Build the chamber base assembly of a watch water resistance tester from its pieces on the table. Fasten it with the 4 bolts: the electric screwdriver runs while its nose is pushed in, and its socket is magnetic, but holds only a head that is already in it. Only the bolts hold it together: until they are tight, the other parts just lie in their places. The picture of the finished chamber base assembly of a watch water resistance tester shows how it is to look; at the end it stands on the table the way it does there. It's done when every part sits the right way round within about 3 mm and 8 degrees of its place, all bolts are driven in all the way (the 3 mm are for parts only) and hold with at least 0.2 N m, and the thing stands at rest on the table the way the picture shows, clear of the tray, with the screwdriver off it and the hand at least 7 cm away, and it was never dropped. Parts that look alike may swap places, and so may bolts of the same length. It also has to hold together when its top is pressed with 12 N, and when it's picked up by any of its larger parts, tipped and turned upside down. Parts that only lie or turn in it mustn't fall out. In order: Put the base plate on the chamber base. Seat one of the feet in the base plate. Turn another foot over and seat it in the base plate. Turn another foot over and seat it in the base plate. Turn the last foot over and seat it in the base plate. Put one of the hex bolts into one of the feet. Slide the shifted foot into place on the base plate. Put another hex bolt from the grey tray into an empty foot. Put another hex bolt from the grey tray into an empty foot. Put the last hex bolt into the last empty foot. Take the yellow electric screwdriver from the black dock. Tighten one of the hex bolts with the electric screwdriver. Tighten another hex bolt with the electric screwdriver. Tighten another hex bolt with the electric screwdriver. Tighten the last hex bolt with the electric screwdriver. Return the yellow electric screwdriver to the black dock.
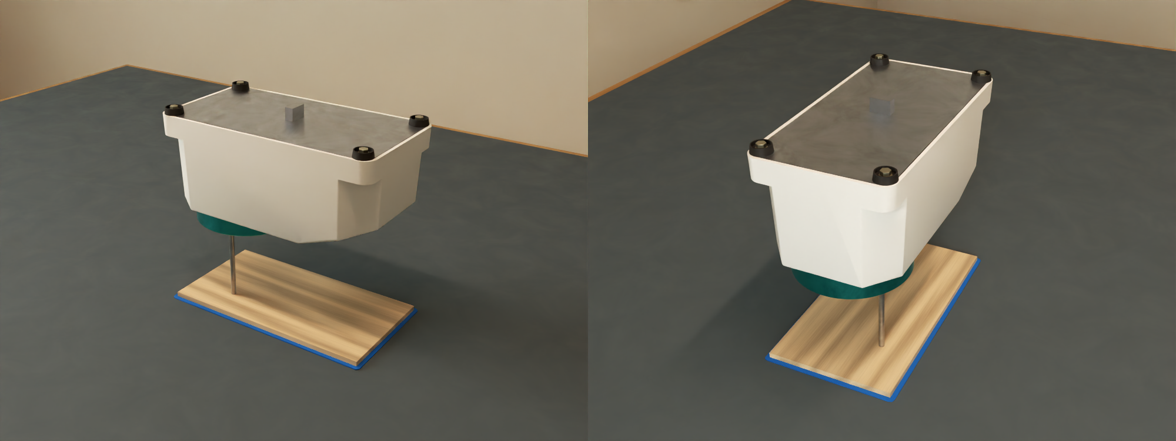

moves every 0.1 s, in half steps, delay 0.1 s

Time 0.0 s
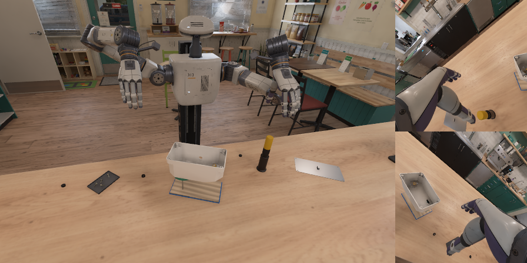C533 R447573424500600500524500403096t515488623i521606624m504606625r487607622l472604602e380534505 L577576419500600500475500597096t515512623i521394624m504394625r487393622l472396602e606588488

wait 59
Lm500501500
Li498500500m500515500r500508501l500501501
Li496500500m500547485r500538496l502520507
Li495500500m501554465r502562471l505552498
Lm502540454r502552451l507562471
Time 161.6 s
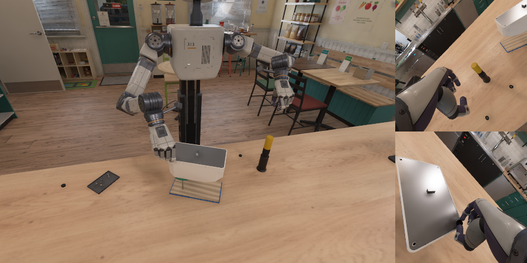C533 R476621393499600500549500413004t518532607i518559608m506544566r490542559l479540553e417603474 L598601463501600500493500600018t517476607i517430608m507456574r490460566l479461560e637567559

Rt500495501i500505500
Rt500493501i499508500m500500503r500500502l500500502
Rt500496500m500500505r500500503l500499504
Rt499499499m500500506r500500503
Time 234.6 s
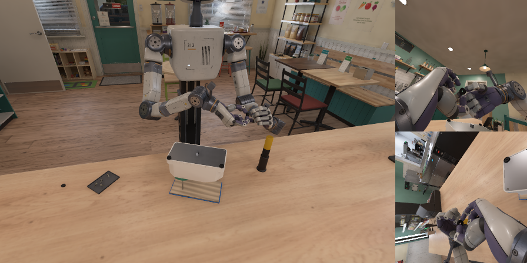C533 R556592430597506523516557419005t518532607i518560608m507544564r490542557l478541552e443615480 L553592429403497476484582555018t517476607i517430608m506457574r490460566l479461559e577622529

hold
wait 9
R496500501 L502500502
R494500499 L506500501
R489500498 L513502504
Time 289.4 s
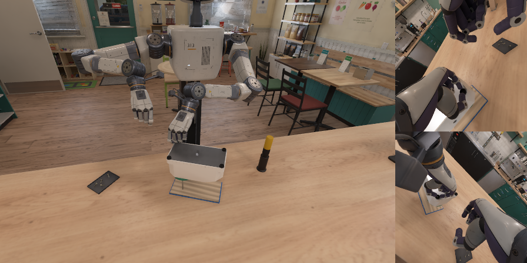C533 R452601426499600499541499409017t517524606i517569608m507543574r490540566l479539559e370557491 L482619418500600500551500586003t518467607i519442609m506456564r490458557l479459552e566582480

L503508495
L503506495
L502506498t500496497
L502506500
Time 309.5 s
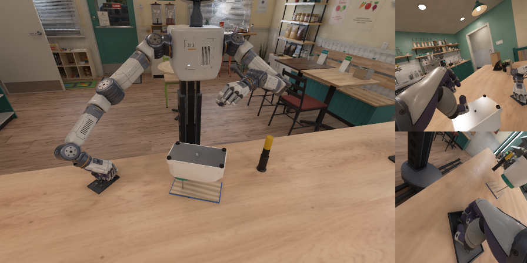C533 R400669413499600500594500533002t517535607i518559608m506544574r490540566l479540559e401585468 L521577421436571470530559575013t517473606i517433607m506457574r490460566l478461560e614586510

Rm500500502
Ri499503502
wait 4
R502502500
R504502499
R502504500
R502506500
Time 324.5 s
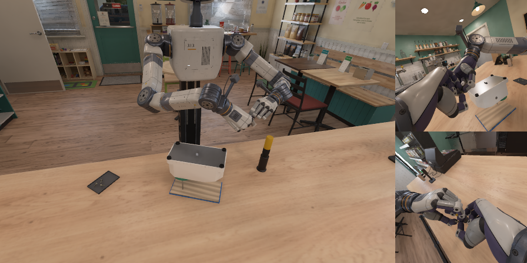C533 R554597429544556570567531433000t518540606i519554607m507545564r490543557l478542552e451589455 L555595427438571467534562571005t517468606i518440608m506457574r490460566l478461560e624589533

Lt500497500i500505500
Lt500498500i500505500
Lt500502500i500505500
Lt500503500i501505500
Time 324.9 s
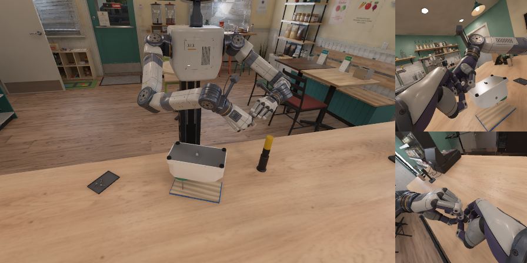C533 R554597429544556570567531433000t518540606i519554607m507545564r490543557l478542552e451589455 L555595427438571467534562571001t517466607i519444608m506457574r490460566l478461560e624589533

Lt500499499i500501499
Lt501495498i501502497m500500497r500500498l501499498
Lr500500497
Li501503499m500500497r500500497l501500497
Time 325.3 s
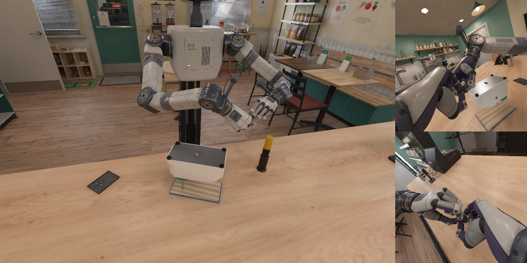C533 R554597429544556570567531433000t518540606i519553607m507545564r490543557l478542552e451589455 L555595427438571467534562571000t518465606i519446606m506456572r490460564l479461558e624589533

Li500503500m500500497r500500497l500500497
Lm500500497r500500497
Lt500497499i500503499m500500497r500500497l500500498
Lm500500497r500499497l500499498
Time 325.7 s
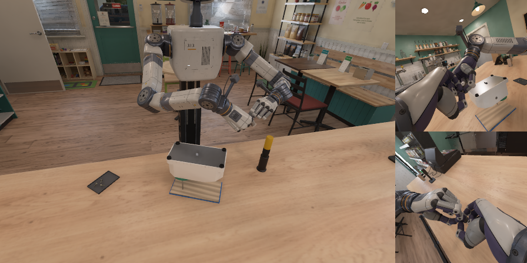C533 R554597429544556570567531433000t518539607i519553607m507545564r490543557l478542552e451589455 L555595427438571467534562571000t518465606i519447607m506456568r490460560l479461555e624589533

Rt501504498 Lt500496499m500500497l500499498
Ll500499498
Lt500497499m500499498r500499499
Rt500502499i500498499 Li501504498l500499499
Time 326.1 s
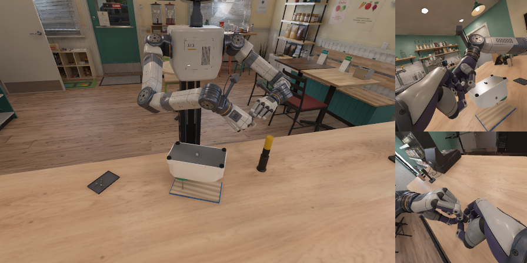C533 R554597429544556570567531433000t518539607i519553607m507545564r490543557l478542552e451589455 L555595427438571467534562571000t518464605i519447608m506456565r490459558l479459553e624589533

Rt500501500i500499500 Lr499499499
Rt500498500i500502500
Rt500496500i500504500
Rt500492500i499508500m500500502r500499501l500499501
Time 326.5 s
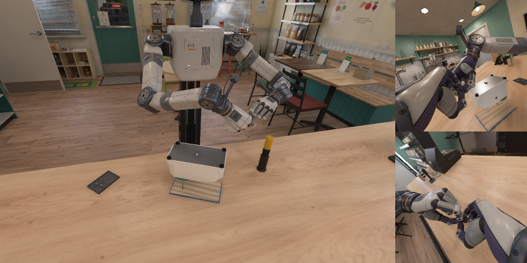C533 R554597429544556570567531433000t518538607i519555607m507545564r490543557l478542552e451589455 L555595427438571467534562571000t518464606i520448607m506455564r490458557l478459552e624589533

Rt500494500m500499505r500498504l500498504 Lt500497499i500504498
Rm500500506r500500504l500500503
Rm500500505r500499504l500500503
Rm500499505r500500503l500500503 Li501503498
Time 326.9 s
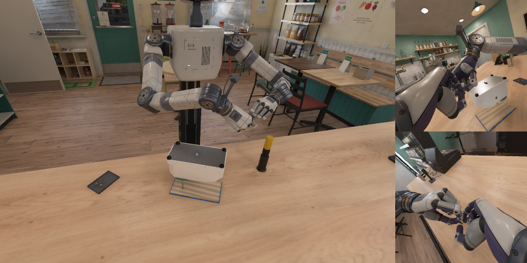C533 R554597429544556570567531433006t518532607i518562608m507545570r490542561l478541555e451589455 L555595427438571467534562571000t517464606i519448608m506455564r489458557l478459552e624589533

Rl500500502
Rr500499503l501499503
Rr500499503
hold
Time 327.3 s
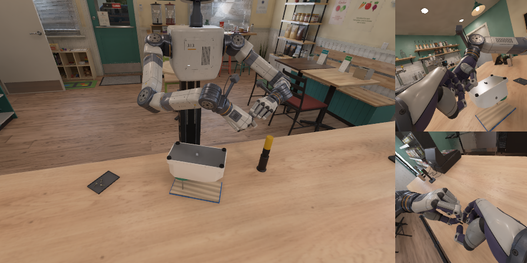C533 R554597429544556570567531433006t518532607i518562608m507543574r490540565l479539559e451589455 L555595427438571467534562571000t517464606i520448608m506455564r489458557l478459552e624589533

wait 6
Lt501497499
hold
hold
hold
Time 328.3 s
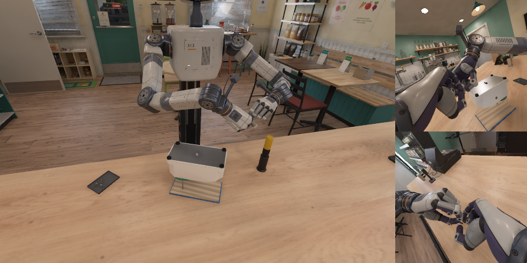C533 R554597429544556570567531433006t518532607i518562608m507543574r490540566l479539560e451589455 L555595427438571467534562571000t517464606i520448608m506455564r489458557l478459552e624589533

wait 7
R500498498 L502498500
R497496494 L504496501
R494494491 L507494503
R490490487498500502500 L507492505
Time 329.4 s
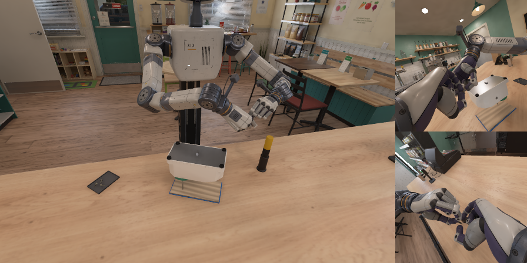C533 R554596428544556570567531433006t518532607i518562608m507543574r490540566l479539560e451588455 L556594427438571467534562571000t517464606i520448608m506455564r489458557l478459552e624589534

R479488483497502505500 L507488505
R464486479493504507500 L509488503502502498500
R448488476486506512500 L499492494505504491500
R433488476478510518500 L487500484508506485500
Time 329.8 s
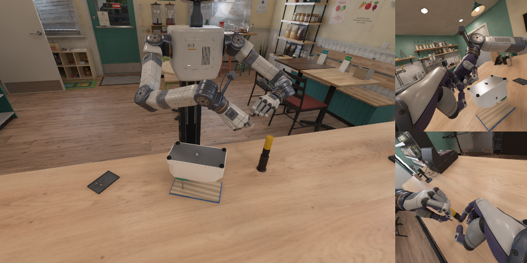C533 R549594424543561567565531430006t518532607i518562608m507543574r490540566l479539560e448586454 L557592428438572469535561571000t517464606i520448608m506455564r489458557l478459552e625588534

R417492477473512524500 L469510472512508476500e497468442
R405494478470514529500 L456520462515510469500
R397496478468516531500 L442530450518512463500
R398498480468516531500 L432538442521514456500
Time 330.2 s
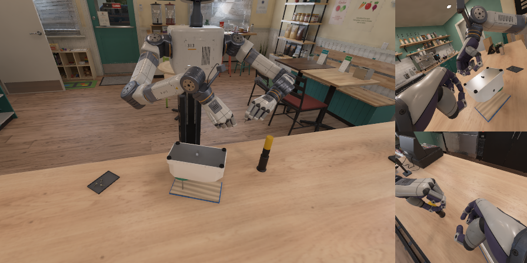C533 R527593418534582545550525417006t518532607i518562608m507543574r490540566l479539560e431580452 L549597420454587482553543573000t517464606i520448608m506455564r489458557l478459552e622581517

R398498480467516532500 L428540441521514454500
R398500480467516532500 L430542442521514456500
R400500479467516532500 L442540452518510463500i500503499
R402502483468514531500e437472514 L452538463513508470500
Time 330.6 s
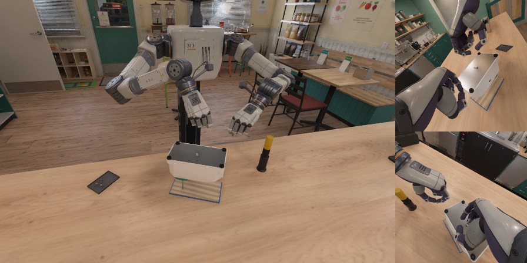C533 R505593412518596520535513407006t518532607i518562608m507543574r490540566l479539560e416575454 L536606409482598500569513572000t517464606i520448608m506455564r489458557l478459552e606574494

R415502485472512529500 L468534475509506480500
R431500489477512522500 L479530485506504489500
R452500489482508517500 L491524491503502493500
R468502493490504512500 L498520498e496498499
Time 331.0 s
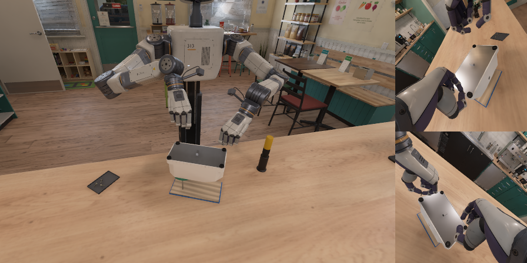C533 R489594409503600502525501403006t518532607i518562608m507543574r490540566l479539560e407572457 L531613405492600506572501570000t518464606i519448608m506455564r489458557l478459552e597573487

R483500497495502507500 L502516500
L502510500498500500500
hold
hold
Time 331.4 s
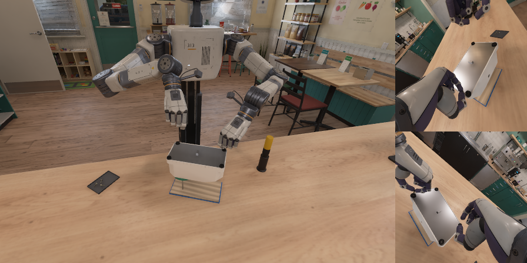C533 R487594408500600500525500403006t518532607i518562608m507543574r490540566l479539560e405571458 L531615405492600505572502570000t518464606i519448608m506455564r489458557l478459552e597573487

L500500500
hold
R500500500
hold
hold
Li501503498
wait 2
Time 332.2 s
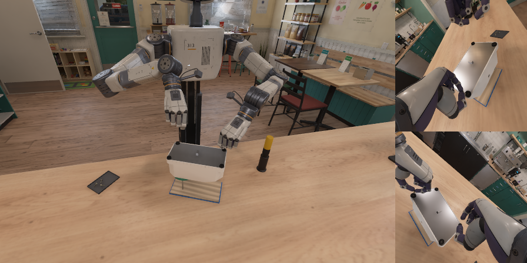C533 R487594408500600500525500403006t518532607i518562608m507543574r490540566l479539560e405571458 L531615405492600505572502570000t518464606i519448608m506455564r489458557l478459552e597573487

Lt501496499i500504498
hold
hold
hold
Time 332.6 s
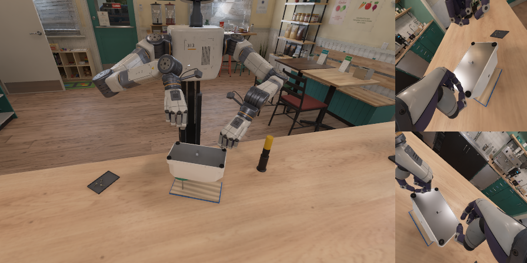C533 R487594408500600500525500403006t518532607i518562608m507543574r490540566l479539560e405571458 L531615405492600505572502570000t518463606i519448608m506455564r489458557l478459552e597573487

hold
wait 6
Lt500496498
hold
hold
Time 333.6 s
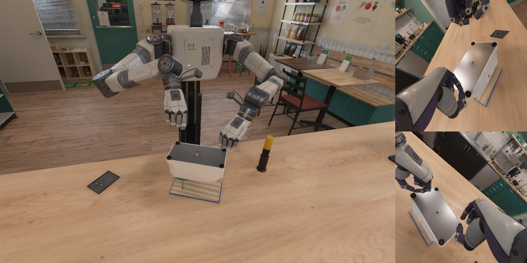C533 R487594408500600500525500403006t518532607i518562608m507543574r490540566l479539560e405571458 L531615405492600505572502570000t518463606i519448608m506455564r489458557l478459552e597573487

hold
hold
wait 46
Li501504497
hold
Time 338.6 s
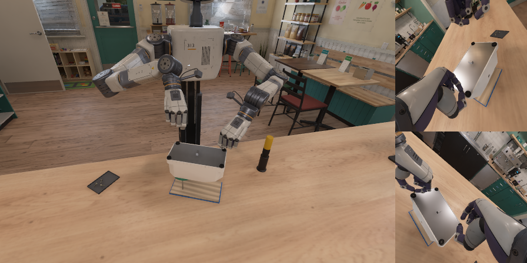C533 R487594408500600500525500403006t518532607i518562608m507543574r490540566l479539560e405571458 L531615405492600505572502570000t517463606i519448608m506455564r489458557l478459552e597573487

hold
hold
hold
hold
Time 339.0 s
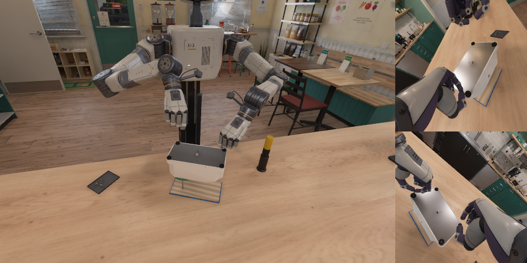C533 R487594408500600500525500403006t518532607i518562608m507543574r490540566l479539560e405571458 L531615405492600505572502570000t517463606i519448608m506455564r489458557l478459552e597573487

hold
hold
hold
hold
L500500502498500502500
